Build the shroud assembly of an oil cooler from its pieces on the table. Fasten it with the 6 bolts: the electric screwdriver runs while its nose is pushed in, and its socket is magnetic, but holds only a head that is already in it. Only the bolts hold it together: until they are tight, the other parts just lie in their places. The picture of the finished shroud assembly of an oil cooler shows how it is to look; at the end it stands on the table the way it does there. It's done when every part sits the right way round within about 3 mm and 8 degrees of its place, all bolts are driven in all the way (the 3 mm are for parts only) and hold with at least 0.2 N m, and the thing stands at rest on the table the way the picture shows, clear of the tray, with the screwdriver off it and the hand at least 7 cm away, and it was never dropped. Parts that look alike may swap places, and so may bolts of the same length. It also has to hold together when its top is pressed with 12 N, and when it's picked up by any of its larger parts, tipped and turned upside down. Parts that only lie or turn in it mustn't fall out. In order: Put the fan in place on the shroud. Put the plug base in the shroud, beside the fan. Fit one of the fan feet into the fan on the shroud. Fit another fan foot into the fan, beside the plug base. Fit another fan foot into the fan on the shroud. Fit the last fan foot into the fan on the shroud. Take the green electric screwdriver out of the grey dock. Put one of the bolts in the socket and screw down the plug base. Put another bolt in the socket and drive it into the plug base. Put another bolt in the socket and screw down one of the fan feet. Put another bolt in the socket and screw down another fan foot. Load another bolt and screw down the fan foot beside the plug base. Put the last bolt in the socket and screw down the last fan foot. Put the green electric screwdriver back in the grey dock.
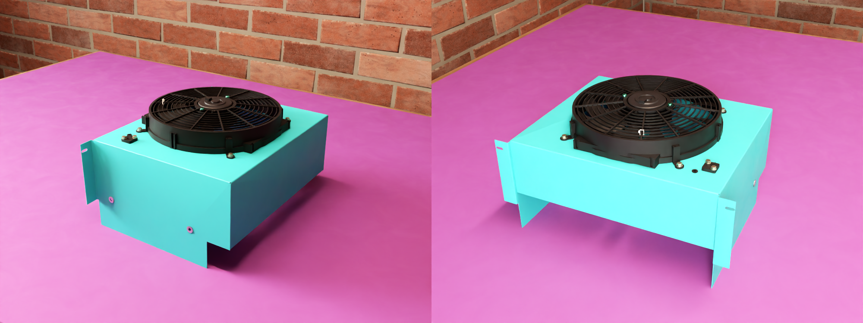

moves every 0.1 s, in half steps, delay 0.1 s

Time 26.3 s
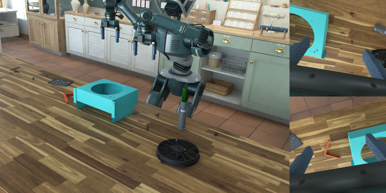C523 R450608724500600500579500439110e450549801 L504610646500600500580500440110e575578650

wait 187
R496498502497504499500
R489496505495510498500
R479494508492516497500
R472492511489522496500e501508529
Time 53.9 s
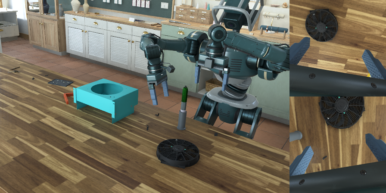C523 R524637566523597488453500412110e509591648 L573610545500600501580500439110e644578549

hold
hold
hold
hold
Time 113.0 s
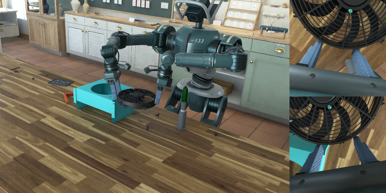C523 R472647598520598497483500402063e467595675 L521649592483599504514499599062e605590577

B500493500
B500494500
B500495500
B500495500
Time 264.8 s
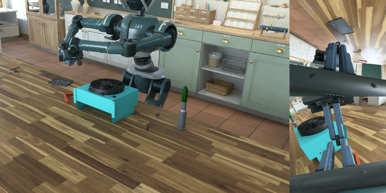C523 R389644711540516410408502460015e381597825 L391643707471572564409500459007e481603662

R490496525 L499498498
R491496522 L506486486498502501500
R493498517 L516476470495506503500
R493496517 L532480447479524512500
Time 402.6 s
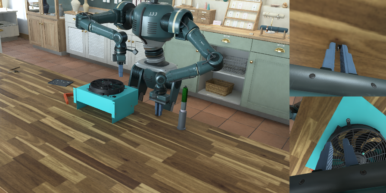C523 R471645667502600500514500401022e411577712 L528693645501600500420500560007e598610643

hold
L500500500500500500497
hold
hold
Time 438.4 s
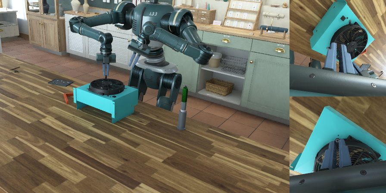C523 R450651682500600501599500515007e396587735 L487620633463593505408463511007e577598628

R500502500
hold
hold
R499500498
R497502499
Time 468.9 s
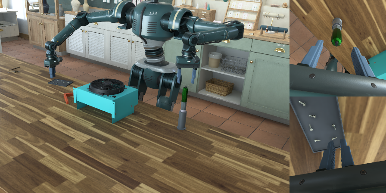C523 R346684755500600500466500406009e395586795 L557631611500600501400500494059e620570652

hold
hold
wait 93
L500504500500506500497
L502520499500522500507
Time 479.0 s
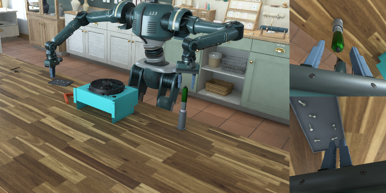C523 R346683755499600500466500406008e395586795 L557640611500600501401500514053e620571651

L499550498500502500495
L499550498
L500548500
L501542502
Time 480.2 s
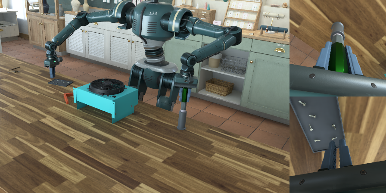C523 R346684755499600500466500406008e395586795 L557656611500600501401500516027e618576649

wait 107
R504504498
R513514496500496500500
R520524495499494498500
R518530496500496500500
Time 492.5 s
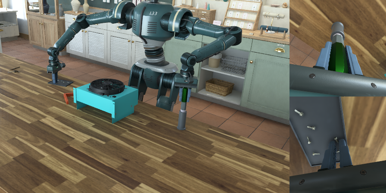C523 R350693754500600500469500405008e395590793 L557656611500600501401500516027e618576649

R500504500
R500504500
R501504502
R499504503
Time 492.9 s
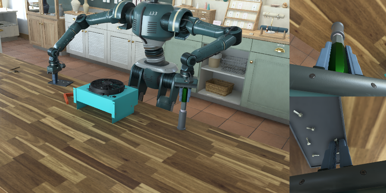C523 R350694754500600500469499405008e395591792 L557656611500600501401500516027e618576649

R500500500
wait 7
R500500500500500500492
hold
hold
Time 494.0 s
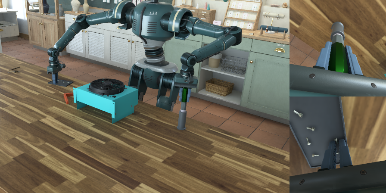C523 R350694754500600500469500405008e395591792 L557656611500600501401500516027e618576649

hold
hold
hold
hold
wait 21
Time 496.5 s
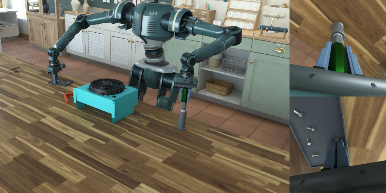C523 R350694754500600500469500405002e395591792 L557656611500600501401500516027e618576649

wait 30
L500496500
R500492500 L500478500
R501482502 L500454500
R501472502 L499426498
R502466499 L499410498
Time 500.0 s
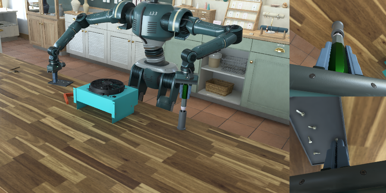C523 R350691754500600500469500405002e395590793 L557650611500600501401500516027e618575649

R499458498 L500404500
R499454498 L500402500
R498458501 L500406500
R499466503 L501416502
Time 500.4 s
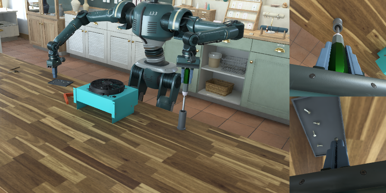C523 R350682754500600500469500405002e396585797 L557628611500600501401500516027e620570652

R501474502 L499434503
R500482500 L498456501
R500492500 L500480500
L500494500
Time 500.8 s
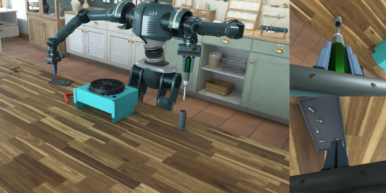C523 R350677754500600500469500405002e397582800 L557616611500600501401500516027e620569652

R500500500
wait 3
B500499500
B500493500
B500485500
B500478500
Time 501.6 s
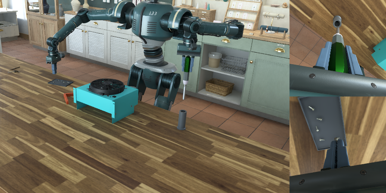C523 R349677755500600500469500405002e396582801 L556616612500600501401500516027e619569652

L496496502 B500475500
B500476500
B500482500
B500491500
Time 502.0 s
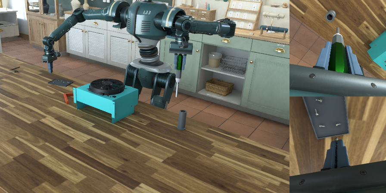C523 R340677761500600500469500405002e388582807 L547616618500600501401500516027e611569658

hold
hold
hold
hold
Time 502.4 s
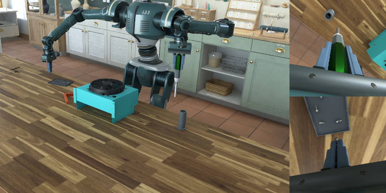C523 R340677762500600500469500405002e386582808 L546616619500600501401500516027e609570659

hold
hold
hold
hold
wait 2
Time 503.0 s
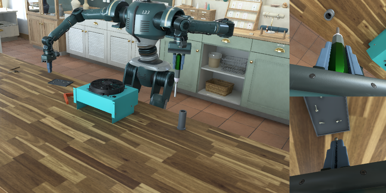C523 R339677762500600500469500405002e386582808 L546616619500600501401500516027e609569659

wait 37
R500498500 L498496501
R500488500 L485486510500502500500
R504472498 L469472518500506500500
R514462491497502495500 L447458528500510500500
R525458479493502490500 L432450538500514500500
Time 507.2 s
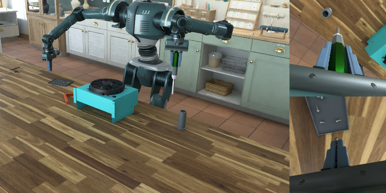C523 R340673762500600499469499405002e386581809 L542612621500600501402500519027e607572657

R542468462488504484500 L422458545500516500500e431542440
R555482449484508477500 L415472548500518500500e425522441
R563496442482508473500 L409484551500518500500e422506445
R565500442482506473500 L407492552501518502500e418498451
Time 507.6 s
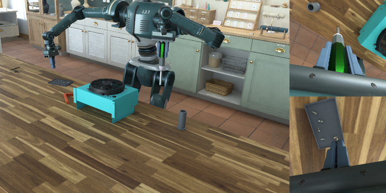C523 R350667753514598489464495407002e387578811 L524604631501600501405501531027e593581644

R563500442482506473500 L406498553501518502500e418486455
R564500444482508473500 L404502554501518502500e414474460
R566500443484508472500e496510487 L404500554500518500500e410464466
R566500443485506474500 L405496555501518502500e407454474
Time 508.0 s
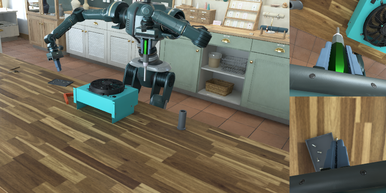C523 R365667740532591476458491410002e386582809 L503604643501600500410501544027e574578634

R566502443485506474500 L405498555501518502500e409446482
R566500443484506472500 L403498552503518501500e404444491
R564498444484506472500 L403496552501518502500
R562496445486506471500 L406494553501518502500e394478505
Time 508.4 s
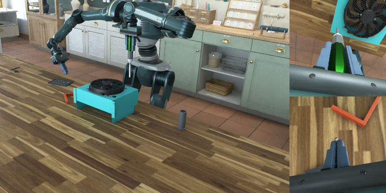C523 R379668727549580464452490413002e385584805 L482604655502600501417501556027e553567630

R561492443486506471500 L406494555501518502500
R561496443486506471500 L408500554501518502500
R561498443486506471500 L407500556501518502500
R560498444486504471500 L407496556501518502500
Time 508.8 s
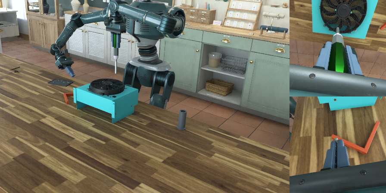C523 R393666715563563454446493416002e384591800 L461603667501600501426501567027e529563632

R560496444486504471500e499534467 L408498554500518500500
R561494443487504473500 L409504551500518500500
R561494443487504473500 L409514551501518502500
R564494444488504470500 L411524550501516502500
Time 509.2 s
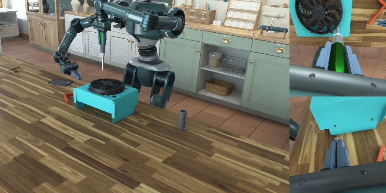C523 R407665702573543447442496418002e384598793 L441604679502600500436501577027e508562642

R559494451489504472500 L420540546501516502500
R551496459489502477500 L432552538501514502500
R540496467491500482500 L457554521501508502500
R527496478494500487500 L483548506
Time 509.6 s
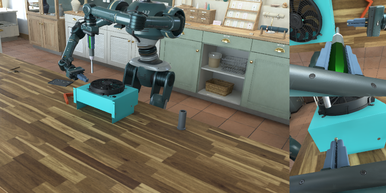C523 R419665692578523442441501419002e387608787 L425613688502600500444501583027e492565654

R514496489 L497528499
L501508497501500502500
R500500500 L499500498
hold
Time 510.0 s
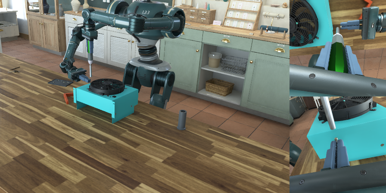C523 R422664690579519442441502420002e389611784 L424619688501600501445500583027e491568654

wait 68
L499500503
L492502506
L486508509
L488512508
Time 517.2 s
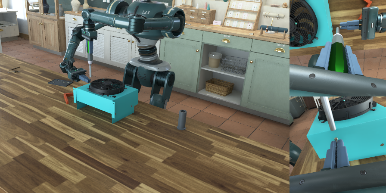C523 R422664690579519442441502420002e389611784 L423619689501600501445500583027e490569655

L492512506
L496510502
L498508501
L497504499
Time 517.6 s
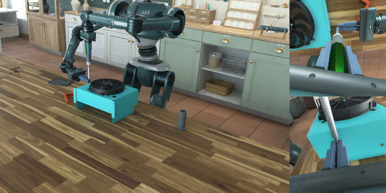C523 R422664690579519442441502420002e389611784 L421622690501600501445500583027e489570657

L499502498
hold
L502500499
R500496500499500498500
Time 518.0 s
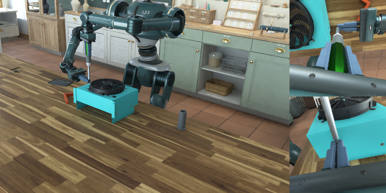C523 R422664690579520442441502420002e389611784 L421623690501600501445500583027e489570657

L503498501
hold
L499500503
hold
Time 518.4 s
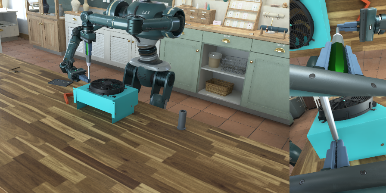C523 R422664690579519442441502420002e389612784 L421622690500600501445499583027e489570657

L496500502
hold
L497500499
L500500500
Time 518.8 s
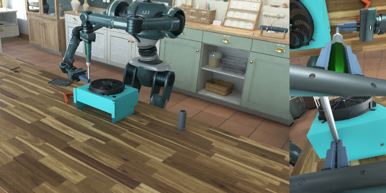C523 R422664690579519442441502420002e389612784 L421622690501600501445500583027e488570657

hold
L503500501
hold
hold
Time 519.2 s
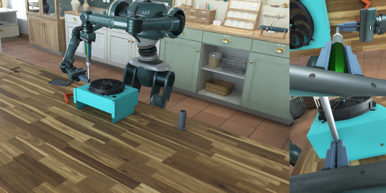C523 R422664690579519442441502420002e389612784 L421622690501600501445500583027e488570657

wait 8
L500500500500504500500
L500502500500516500500
L500502500500528500500
L500502500500534500500
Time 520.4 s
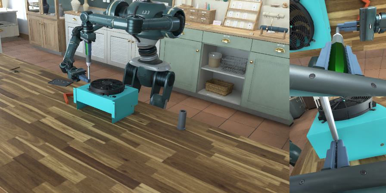C523 R422664690579519442440502420002e389612784 L421622690501600501449500586027e488570657

L500500500500536500500
L500500500500536500500
L500500500500534500500
L500502500500534500500
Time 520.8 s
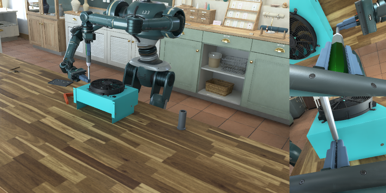C523 R422664690579519442440502420002e389612784 L421622690501600501474500597027e488570657

L500502500500536500500
L500500500500536500500
L500498500500534500500
L500500500500534500500
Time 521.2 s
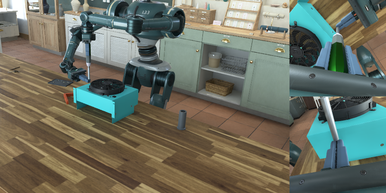C523 R422664690579519442441502420001e389612784 L421623690501600501501499600027e488570657

L500500500500536500500
L500500500500536500500
L500500500500534500500
L500502500500534500500
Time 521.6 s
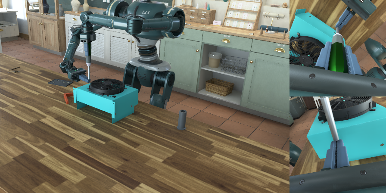C523 R422664690579519442440502420002e389612784 L421623691501600501528499596027e488570657

L500502500500534500500
L501500502498536501500
L501500502498532501500
L500500500500510500500
